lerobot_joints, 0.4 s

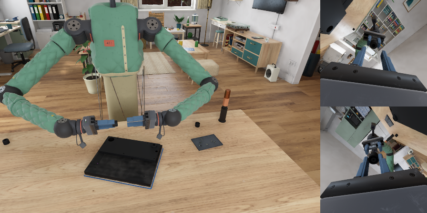R joints 45 46 -61 103 -32 42 -149, 725 -46 199, -1 100 -1, -50 -2 -87, 28. L joints 40 43 -54 103 140 -43 37, 725 34 198, 0 -100 -1, 50 0 86, 44. Torso joints 706. Base. Camera 1531 21 758, -84 17 -51, 19 98 1
{"right_j1.pos": 44.5, "right_j2.pos": 45.7, "right_j3.pos": -60.6, "right_j4.pos": 102.7, "right_j5.pos": -32.2, "right_j6.pos": 41.7, "right_j7.pos": -148.6, "right_grip.pos": 26, "left_j1.pos": 39.6, "left_j2.pos": 42.6, "left_j3.pos": -53.9, "left_j4.pos": 102.8, "left_j5.pos": 140.4, "left_j6.pos": -43.2, "left_j7.pos": 36.6, "left_grip.pos": 40, "t1.pos": 705.6, "forward.pos": 0.0, "left.pos": 0.0, "turn_left.pos": 0.0}

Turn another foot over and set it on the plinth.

{"right_j1.pos": 44.3, "right_j2.pos": 45.5, "right_j3.pos": -60.4, "right_j4.pos": 102.8, "right_j5.pos": -32.2, "right_j6.pos": 41.2, "right_j7.pos": -148.8, "right_grip.pos": 0, "left_j1.pos": 39.6, "left_j2.pos": 42.6, "left_j3.pos": -53.9, "left_j4.pos": 102.8, "left_j5.pos": 140.3, "left_j6.pos": -43.2, "left_j7.pos": 36.7, "left_grip.pos": 40, "t1.pos": 705.6, "forward.pos": 0.0, "left.pos": 0.1, "turn_left.pos": 0.0}
